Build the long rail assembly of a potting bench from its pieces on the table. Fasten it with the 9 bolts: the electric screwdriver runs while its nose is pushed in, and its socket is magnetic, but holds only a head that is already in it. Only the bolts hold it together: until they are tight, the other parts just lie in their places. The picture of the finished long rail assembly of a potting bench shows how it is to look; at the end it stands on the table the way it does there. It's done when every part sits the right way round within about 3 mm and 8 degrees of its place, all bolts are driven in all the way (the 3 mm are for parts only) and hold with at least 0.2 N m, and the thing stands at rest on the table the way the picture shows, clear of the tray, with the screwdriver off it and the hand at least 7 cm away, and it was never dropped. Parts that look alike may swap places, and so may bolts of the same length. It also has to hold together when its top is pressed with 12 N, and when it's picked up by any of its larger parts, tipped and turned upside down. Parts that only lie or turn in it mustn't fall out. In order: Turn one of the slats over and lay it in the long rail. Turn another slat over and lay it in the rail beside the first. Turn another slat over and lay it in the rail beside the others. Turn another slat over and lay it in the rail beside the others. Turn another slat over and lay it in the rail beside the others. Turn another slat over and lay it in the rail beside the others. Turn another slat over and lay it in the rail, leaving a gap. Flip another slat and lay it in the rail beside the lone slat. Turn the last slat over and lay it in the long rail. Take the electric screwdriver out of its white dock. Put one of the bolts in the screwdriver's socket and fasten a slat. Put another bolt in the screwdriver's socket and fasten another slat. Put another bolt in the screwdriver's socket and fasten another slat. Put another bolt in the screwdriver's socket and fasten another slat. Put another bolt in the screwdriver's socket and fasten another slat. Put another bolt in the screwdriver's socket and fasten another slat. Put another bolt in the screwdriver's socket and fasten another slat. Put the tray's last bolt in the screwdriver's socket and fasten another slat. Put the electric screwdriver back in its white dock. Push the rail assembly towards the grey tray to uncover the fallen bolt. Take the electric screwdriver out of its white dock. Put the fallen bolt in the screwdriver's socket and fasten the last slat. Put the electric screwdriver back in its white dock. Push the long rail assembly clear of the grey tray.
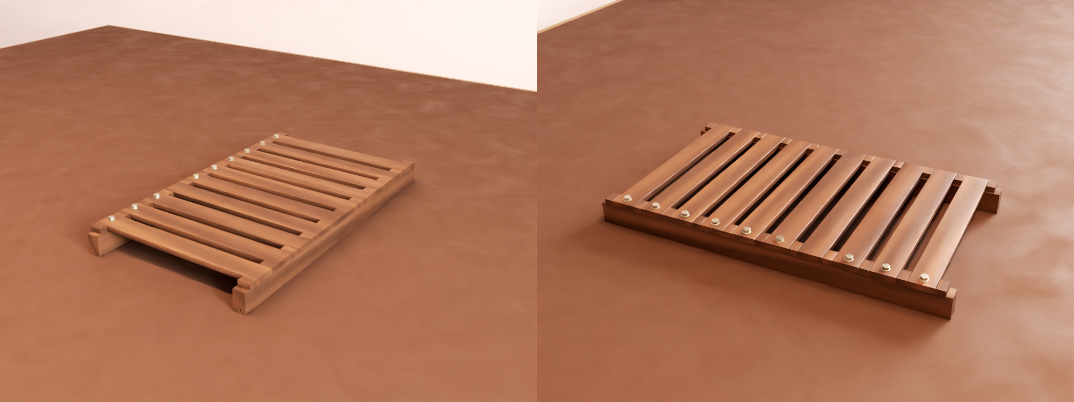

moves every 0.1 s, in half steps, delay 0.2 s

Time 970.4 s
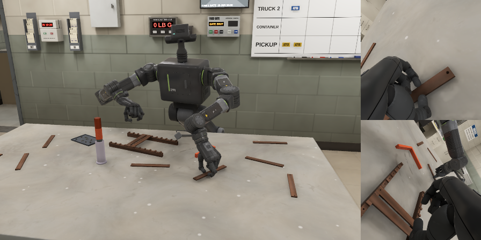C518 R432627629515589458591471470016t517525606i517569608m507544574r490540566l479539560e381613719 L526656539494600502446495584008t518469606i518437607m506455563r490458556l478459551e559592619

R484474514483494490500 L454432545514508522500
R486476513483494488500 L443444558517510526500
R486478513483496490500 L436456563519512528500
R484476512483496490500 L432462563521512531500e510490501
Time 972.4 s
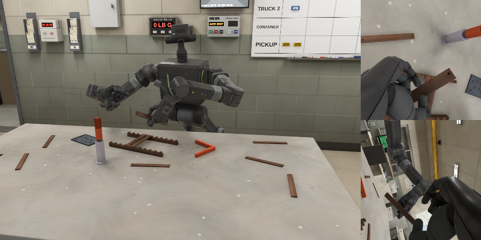C518 R417604637553537423572432517017t517524606i517570608m507544574r490540566l479539560e384628739 L459611600433535565522426563008t517469606i518437607m506455563r490457556l478459551e561590619

R487478511483496490500t500499500 L432468565519510530500e464528502
R489476511483496490500 L434466565519510530500
R489476509483494490500 L434466567519512530500
R492478503483494488500e512508483 L432466566521512531500
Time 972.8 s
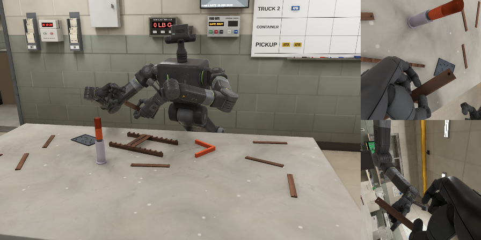C518 R414599639558523422566430528018t517524606i517570608m507544574r490540566l479539560e387632738 L443603613433511574543425550008t517469606i518437607m506455563r490457556l478459551e554596619

R501484492487496490500 L430466564519510530500
R512492481493498495500 L430466564519510528500
R519500478 L439470555517510526500
R516500482498500500500 L457476537512506520500
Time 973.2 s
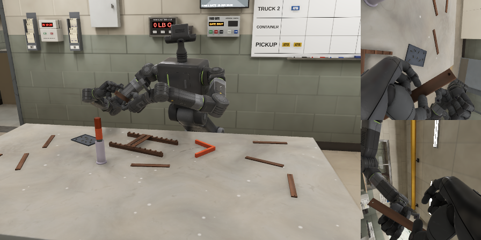C518 R413595638562510422560429537018t517524606i517570608m507544574r490540566l479539560e389634735 L429594627440487579562430536008t517469606i518438607m506455563r490457556l478459551e544603621

R511498489 L475484523507504513500
hold
R504498500
L504498502
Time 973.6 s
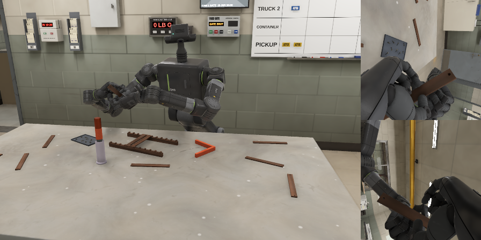C518 R416596634562509422559429538018t517524606i517570608m507544574r490540566l479539560e391635731 L420590634446474580572436527008t517469606i518438607m506455563r490457556l478459551e534608624

hold
hold
L502498500t499493496
hold
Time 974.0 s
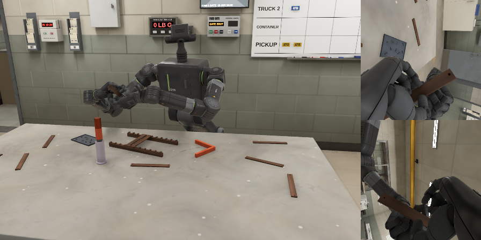C518 R416596634562509422559429538018t517524606i517570608m507544574r490540566l479539560e391635731 L420590634446474580572436527008t517469606i518438607m506455563r490457556l478459551e534608625

hold
hold
Lt501493497
hold
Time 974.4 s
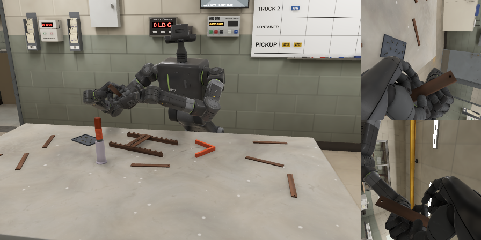C518 R416596634562509422559429538018t517524606i517570608m507544574r490540566l479539560e391635731 L420590634446474580572436527008t516469606i518437608m506455563r490457556l478459551e533608625

hold
hold
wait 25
R506498497498502500500
R514502487492506499500
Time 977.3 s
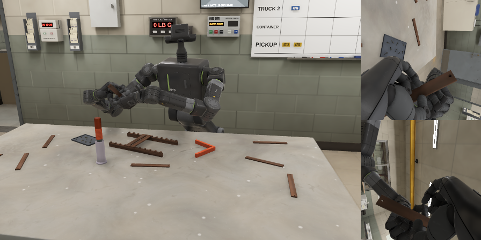C518 R416596634562509422559429538018t517524606i517570608m507544574r490540566l479539560e391635731 L420590634446474580572436527008t517469606i518437608m506455563r490457556l478459551e533608625

R520506482488510497500
R524508481488512497500
R522504480490512497500
R520502480
